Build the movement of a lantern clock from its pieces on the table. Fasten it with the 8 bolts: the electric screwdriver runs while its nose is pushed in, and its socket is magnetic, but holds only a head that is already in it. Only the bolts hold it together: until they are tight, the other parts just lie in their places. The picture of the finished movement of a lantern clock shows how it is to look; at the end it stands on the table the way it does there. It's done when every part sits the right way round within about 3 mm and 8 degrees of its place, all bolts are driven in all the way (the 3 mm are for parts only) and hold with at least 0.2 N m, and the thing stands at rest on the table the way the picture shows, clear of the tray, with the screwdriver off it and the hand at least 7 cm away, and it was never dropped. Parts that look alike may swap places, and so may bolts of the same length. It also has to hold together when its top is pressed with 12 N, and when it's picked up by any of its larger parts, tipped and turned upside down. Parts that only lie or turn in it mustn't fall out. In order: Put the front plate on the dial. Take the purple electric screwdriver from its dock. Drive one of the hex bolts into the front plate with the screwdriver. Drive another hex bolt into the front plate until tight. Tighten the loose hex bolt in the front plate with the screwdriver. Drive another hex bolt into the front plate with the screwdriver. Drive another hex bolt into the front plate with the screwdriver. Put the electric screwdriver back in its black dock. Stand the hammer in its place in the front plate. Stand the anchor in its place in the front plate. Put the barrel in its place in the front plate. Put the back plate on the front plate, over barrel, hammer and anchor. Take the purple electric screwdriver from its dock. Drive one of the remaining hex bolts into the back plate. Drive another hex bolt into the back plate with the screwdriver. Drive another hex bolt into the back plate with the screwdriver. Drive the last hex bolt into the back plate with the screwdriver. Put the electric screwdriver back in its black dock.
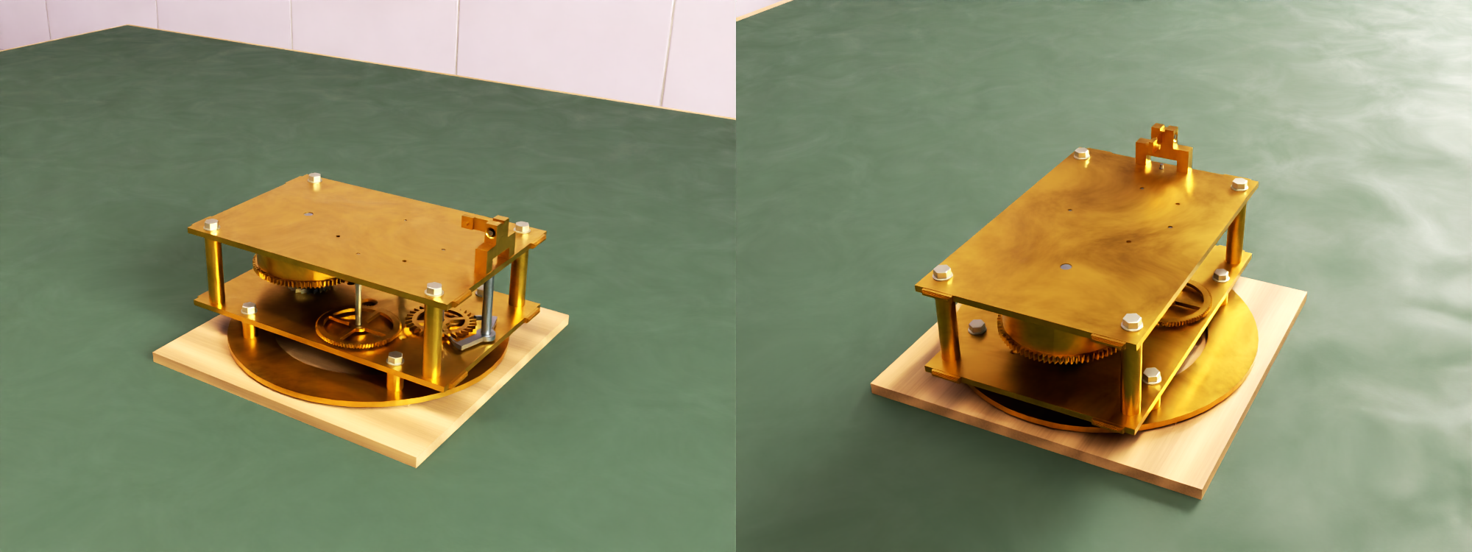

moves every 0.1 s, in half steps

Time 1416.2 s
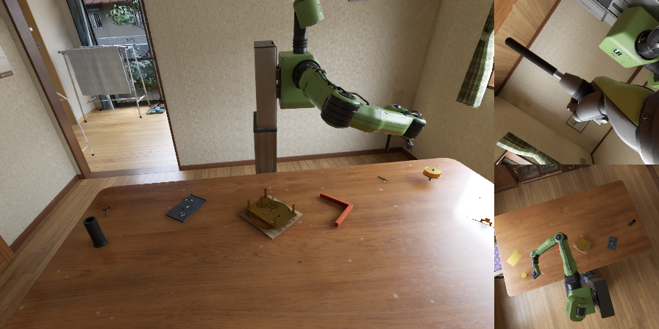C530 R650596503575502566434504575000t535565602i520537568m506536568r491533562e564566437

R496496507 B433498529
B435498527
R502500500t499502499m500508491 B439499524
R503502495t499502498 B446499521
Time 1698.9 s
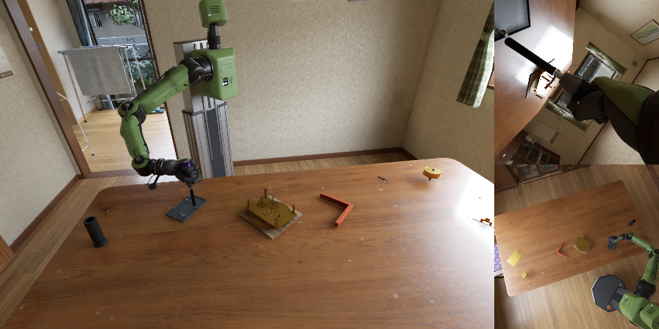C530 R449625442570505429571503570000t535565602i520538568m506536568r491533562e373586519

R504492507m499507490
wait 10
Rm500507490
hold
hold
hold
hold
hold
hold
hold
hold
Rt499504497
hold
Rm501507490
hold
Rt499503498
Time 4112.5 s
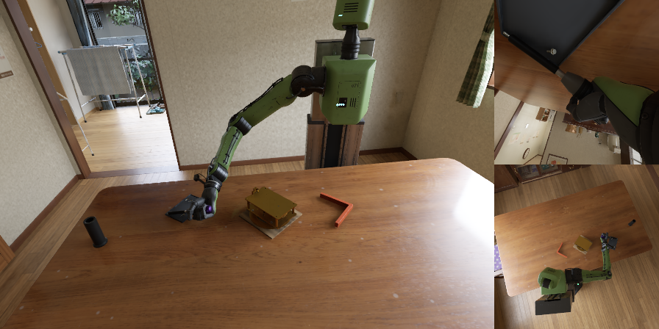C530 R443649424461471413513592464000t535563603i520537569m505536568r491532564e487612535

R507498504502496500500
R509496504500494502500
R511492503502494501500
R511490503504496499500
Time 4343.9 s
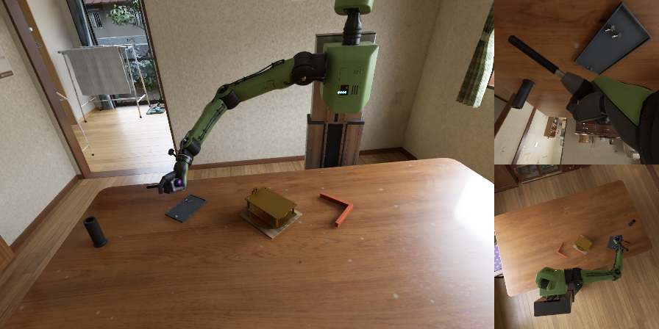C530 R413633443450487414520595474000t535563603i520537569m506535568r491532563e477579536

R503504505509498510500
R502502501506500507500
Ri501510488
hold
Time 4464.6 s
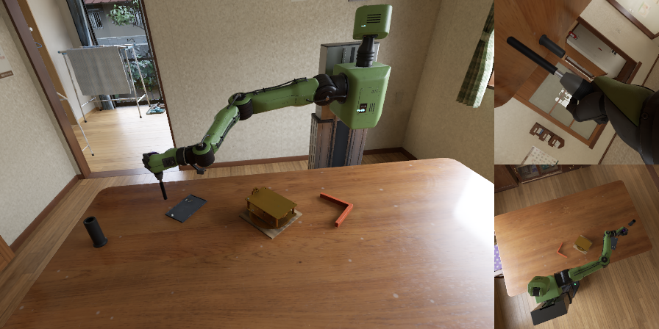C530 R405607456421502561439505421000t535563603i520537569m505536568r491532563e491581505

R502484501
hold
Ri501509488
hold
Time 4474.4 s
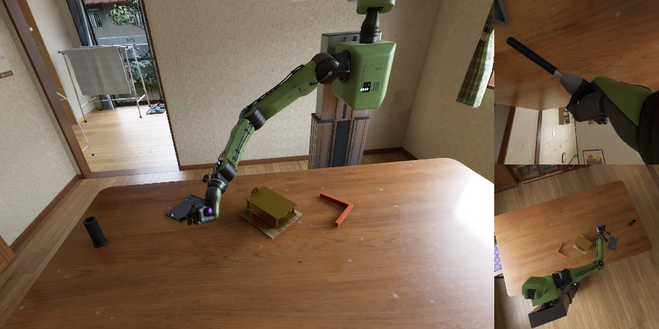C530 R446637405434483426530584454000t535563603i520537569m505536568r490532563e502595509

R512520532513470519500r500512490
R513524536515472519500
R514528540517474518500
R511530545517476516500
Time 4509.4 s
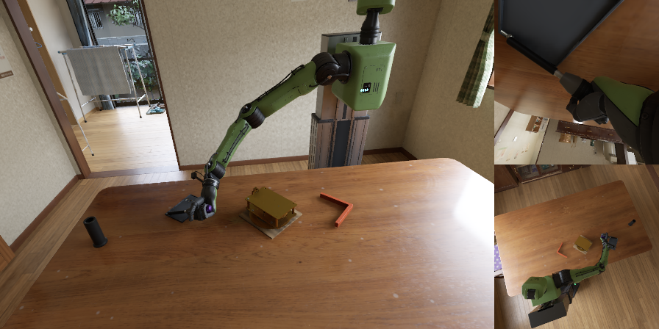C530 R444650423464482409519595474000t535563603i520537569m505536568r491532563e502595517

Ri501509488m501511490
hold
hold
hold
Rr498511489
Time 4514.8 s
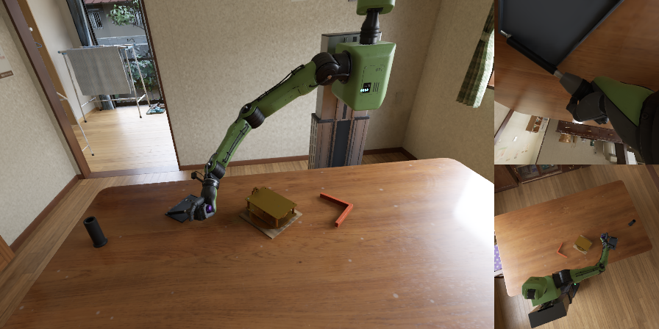C530 R444650423464482409519595474000t535563603i520537569m506536568r491532563e502595517

hold
hold
Rm501511491
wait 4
Rm500511491
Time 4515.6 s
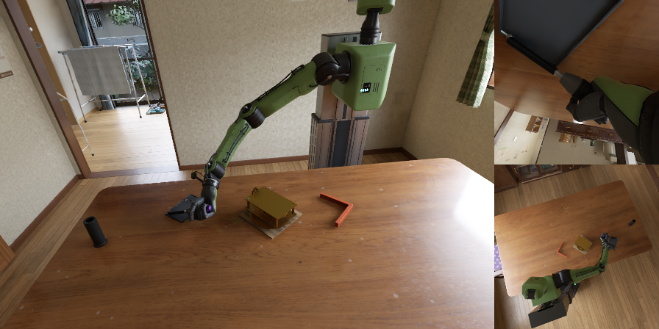C530 R444650423464482409519595474000t535563603i520537569m506536568r491532563e502595517

hold
hold
hold
Rm499511491
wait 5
Rr498511489
hold
hold
hold
hold
Rr499511490
Rm501511491
Rr500511490
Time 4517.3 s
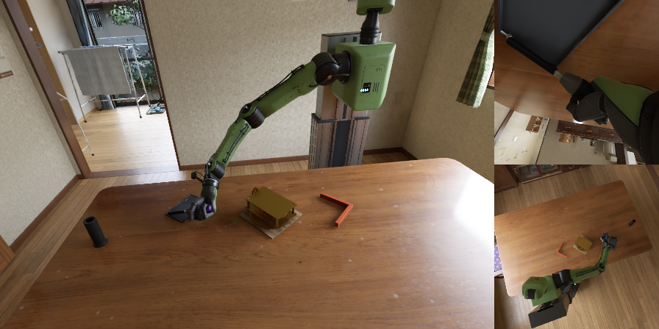C530 R444650423464482409519595474000t535563603i520537569m505536568r490532563e502595517

hold
hold
hold
hold
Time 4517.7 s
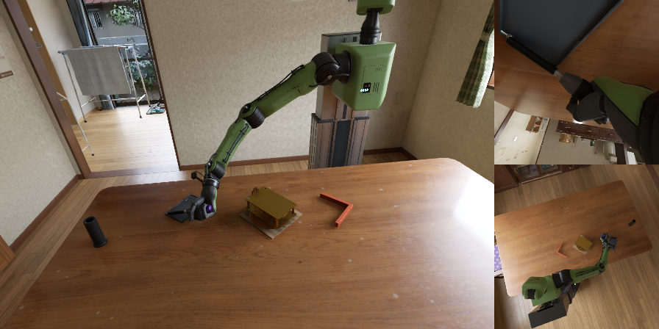C530 R444650423464482409519595474000t535563603i520537569m506536568r491532563e502595517

Rm500511491
hold
hold
hold
Rm499511491
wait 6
Ri502509488
Rm500511491
hold
hold
hold
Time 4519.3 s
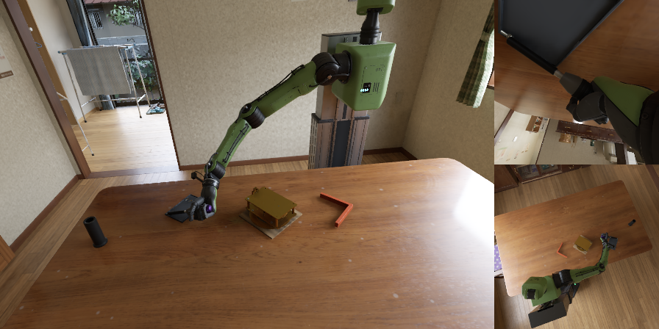C530 R444650423464482409519595474000t535563603i520537569m505536568r491532563e502595517

Ri501509488
hold
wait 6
Rm501511491
hold
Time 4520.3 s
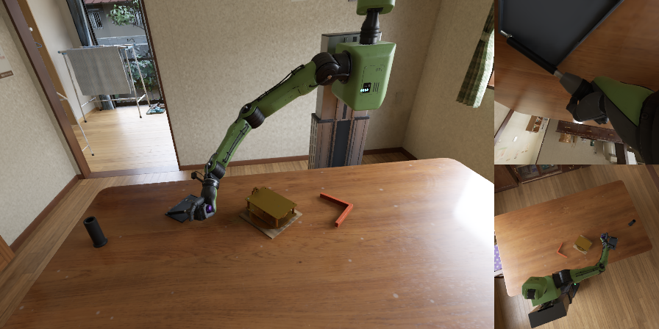C530 R444650423464482409519595474000t535563603i520537569m506536568r491532563e502595517

hold
hold
hold
hold
Rm499511491
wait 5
Ri501509487r499511489
hold
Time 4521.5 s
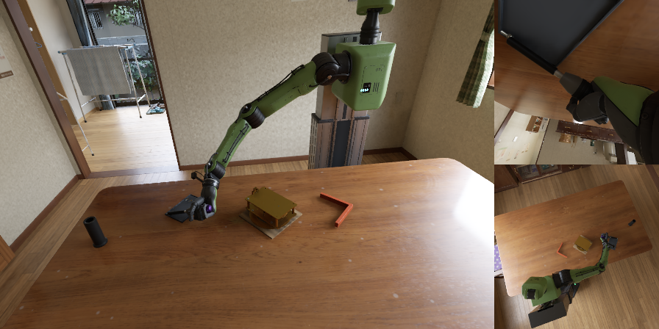C530 R444650423464482409519595474000t535563603i520537569m505536568r491532563e502595517

hold
hold
hold
hold
hold
hold
Rm500511490
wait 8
Rr499512490
Rm501512491
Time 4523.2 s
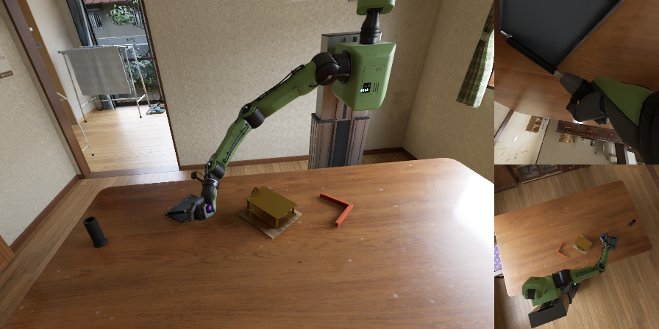C530 R444650423464482409519595474000t535563603i520537569m505535568r491532563e502595517

hold
hold
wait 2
Rm500511491
R502496501
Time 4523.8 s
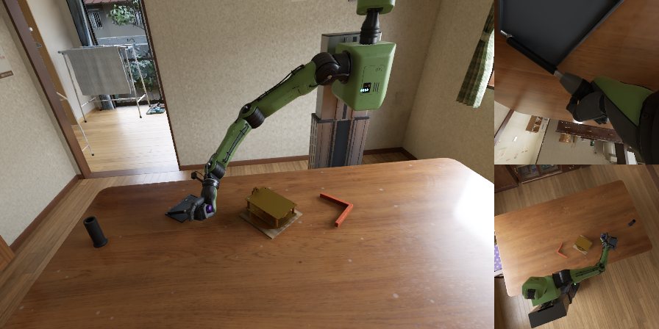C530 R444650423464482409519595474000t535563603i520537569m506536568r491532563e502595517

R504496501502498500500
R506496500m499511491
R508496500504498499500
R510496499
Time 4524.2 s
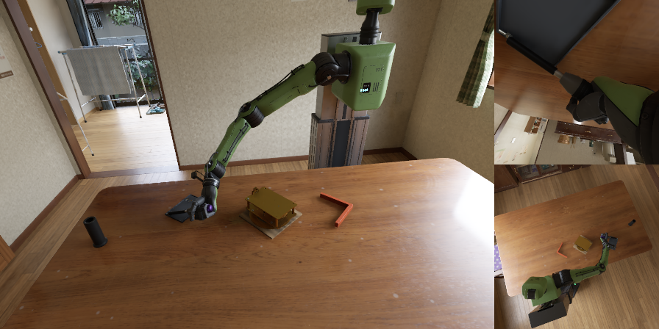C530 R445650423464484408520595475000t535563603i520537569m505536568r491532563e501594517

R511498501504498501500
R509498502504500501500
R507498502504500499500
R506498500
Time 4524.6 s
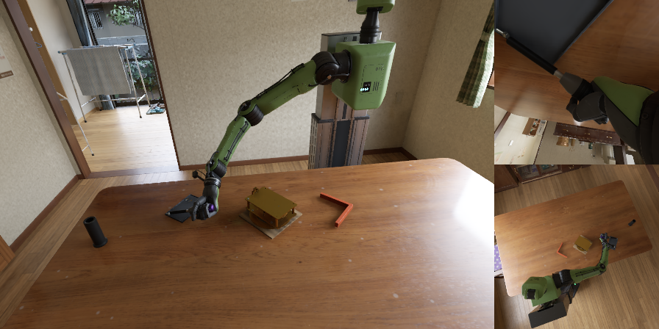C530 R446650423465485408520595477000t535563603i520537569m505536568r491532563e501593518

R504500501
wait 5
Rm500511491
hold
R502498500502500501500
hold
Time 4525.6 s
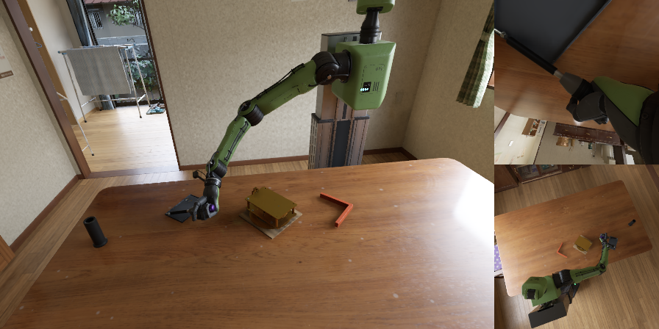C530 R447650423465485408520595477000t535563603i520537569m505536568r491532563e501593518

hold
Ri501509488
hold
hold
hold
hold
hold
Rm501511491
Rr499511489
hold
hold
hold
hold
Rm500511491
hold
hold
Rm499511490
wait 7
Rm500512491
Ri502509487
hold
hold
hold
Rr499512490
hold
Ri501509487
hold
hold
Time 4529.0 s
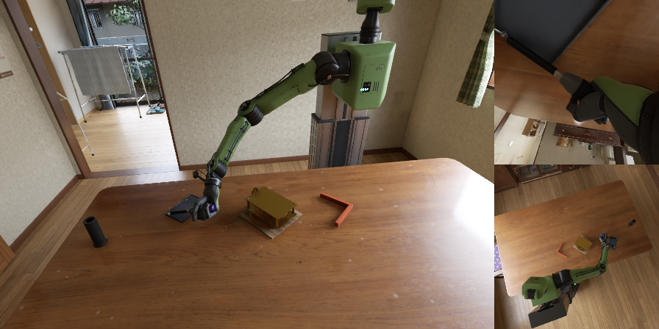C530 R447650423465485408520595478000t535563603i520537569m505536568r491532563e501593518

hold
hold
hold
hold
hold
hold
hold
hold
hold
hold
hold
Rm500511490
hold
hold
hold
Rr499511489
hold
hold
hold
hold
hold
hold
hold
Rm500512491
hold
hold
hold
Ri501509487
hold
Rr499512490
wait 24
Rm500511490
hold
hold
hold
hold
Rr499511489
hold
hold
hold
hold
hold
hold
Rm500512491
hold
hold
hold
hold
hold
Rr499512490
hold
hold
Rm499511491
hold
hold
hold
Ri501509488
hold
hold
Rm500511491
hold
hold
hold
hold
hold
hold
Rm501511491
hold
hold
hold
hold
hold
hold
Ri501509487m500511490r499511489
hold
hold
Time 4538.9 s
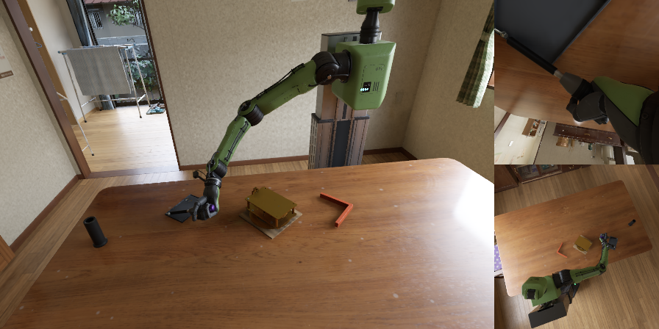C530 R447650423465485408520595478000t535563603i520537569m506535568r491532563e501593518

Rm499511491
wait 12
Rm500512491
hold
hold
Ri502509487
hold
hold
hold
hold
hold
Rr500512490
hold
Rm501511491
Ri501509487
hold
hold
Rr499511490
Rm499511490
hold
Rr498511490
hold
hold
hold
hold
hold
hold
hold
R498500500500500500500
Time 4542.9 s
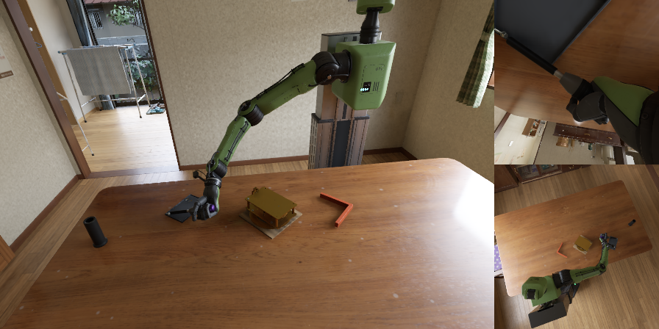C530 R447650423465485408520595478000t535563603i520537569m505535568r490532563e501593518

R496502501498500500500r500512490
R496506501498502500500
R500506500496502501500
R500504502m500512491
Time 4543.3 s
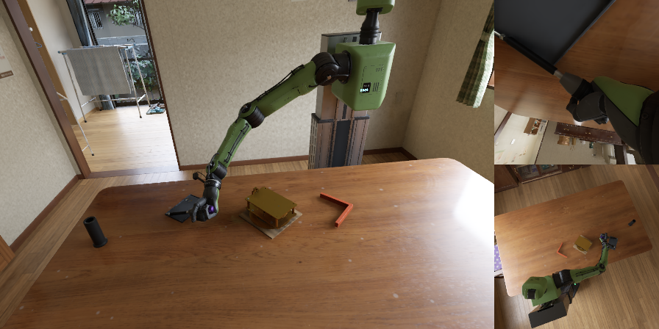C530 R446652423464483408519595475000t535563603i520537569m505535568r491532563e502596517

R500504502498502500500
R496502501498502500500
R494500501
R493498504498500499500r499511489
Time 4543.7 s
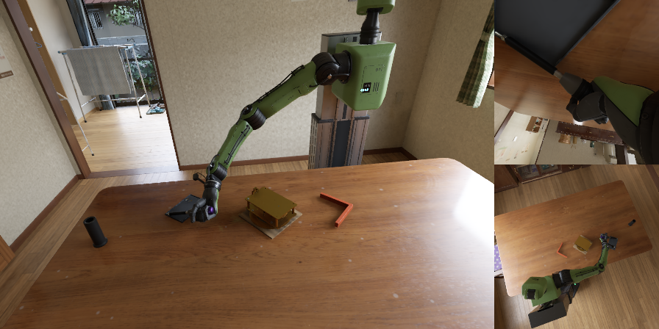C530 R445652423464482409518595474000t535563603i520537569m505536568r491533563e503597517

R495496503i501509488
R497496503
R494496501
R494498501498500499500
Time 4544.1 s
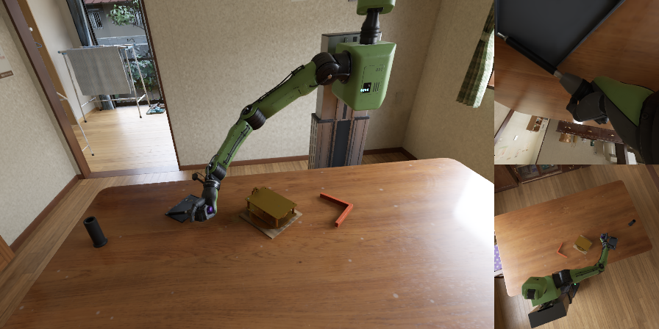C530 R444652423463481409518595473000t535563603i520537569m505536568r491532563e503597516

R495498503
R495498505
R495498505
hold
hold
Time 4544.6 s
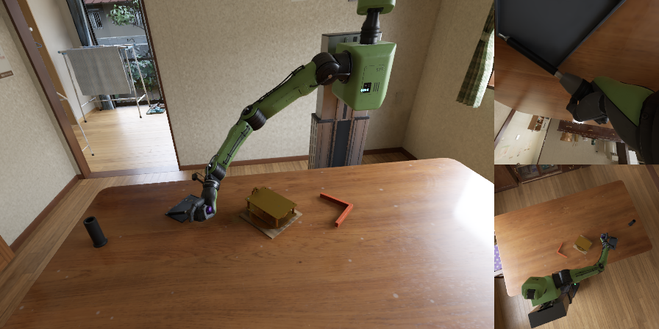C530 R444651423463480409518594472000t535563603i520537569m505536568r491532563e503597516

R497498505
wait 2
R497498505
hold
Rm501511490
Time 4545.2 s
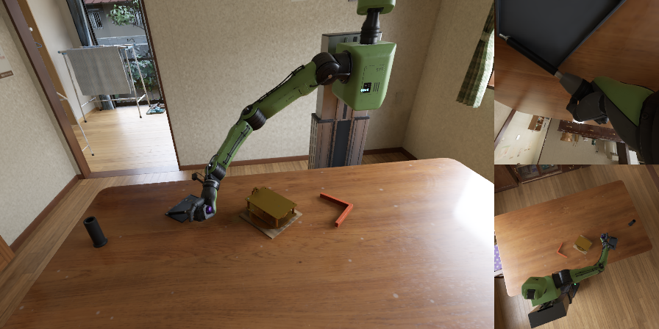C530 R443651423462481409518594472000t535563603i520537569m505536568r491532563e503597516

hold
hold
Rr499511489
hold
hold
hold
Rm500511491
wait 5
Rm499511491
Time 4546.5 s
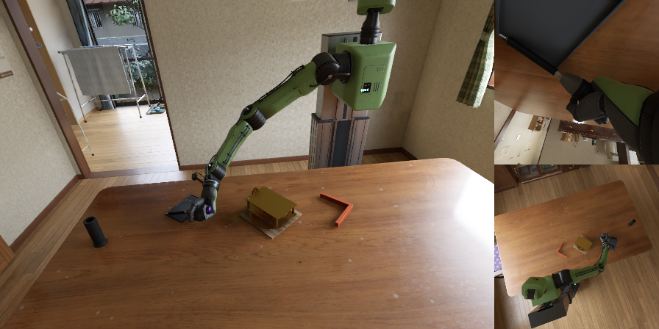C530 R443651423462481409518594472000t535563603i520537569m505536568r491532563e503597516

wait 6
Rm501511490
hold
Ri502509488
hold
hold
hold
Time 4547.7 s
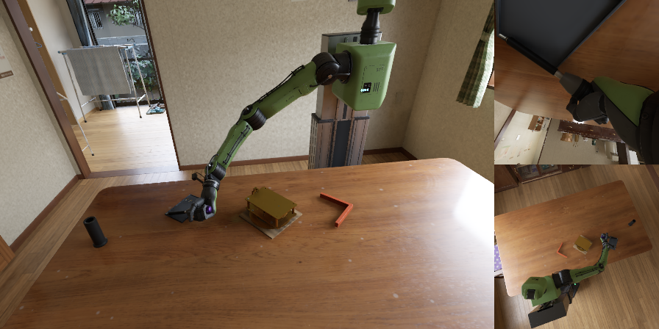C530 R443651423462481409518594472000t535563603i520537569m506535568r491532563e503597516

hold
hold
hold
hold
Rm500512491
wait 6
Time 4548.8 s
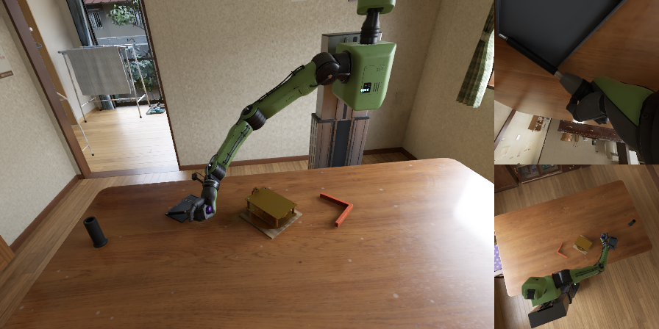C530 R443651423462481409518594472000t535563603i520537569m506536568r491532563e503597516

hold
Ri501510488m499511491
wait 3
Rr500511489
hold
hold
Rm500511490
hold
hold
Rm501511491
hold
hold
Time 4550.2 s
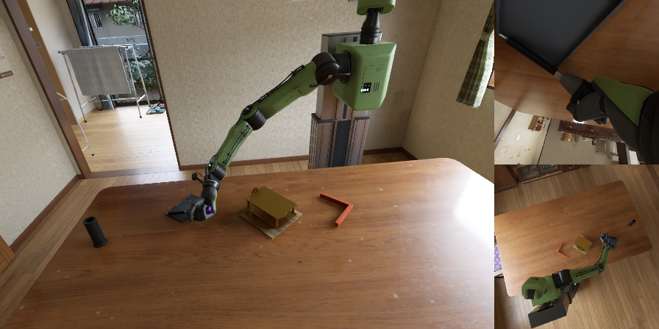C530 R443651423462481409518594472000t535563603i520537569m506536568r491532563e503597516

hold
hold
hold
hold
Rr499511489
hold
hold
Rm500511491
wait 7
Rm499511491
hold
hold
hold
hold
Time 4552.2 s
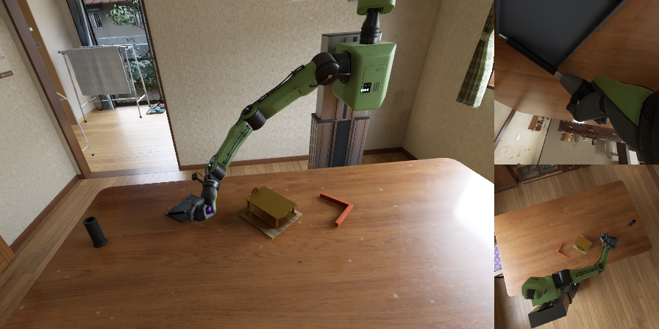C530 R443651423462481409518594472000t535563603i520537569m505536568r491532563e503597516

hold
hold
Rm501511490
hold
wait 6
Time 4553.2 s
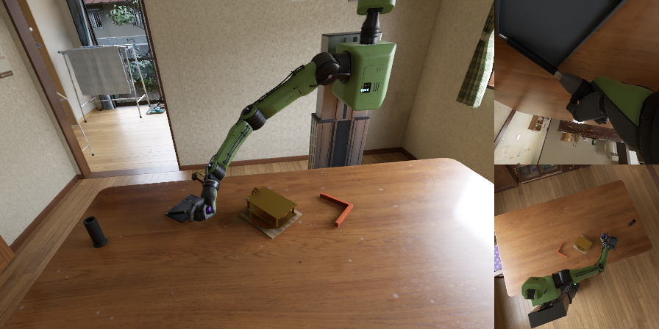C530 R443651423462481409518594472000t535563603i520537569m506535568r491532563e503597516

hold
hold
Rm500512491
hold
Rr499511489
hold
Ri502509488
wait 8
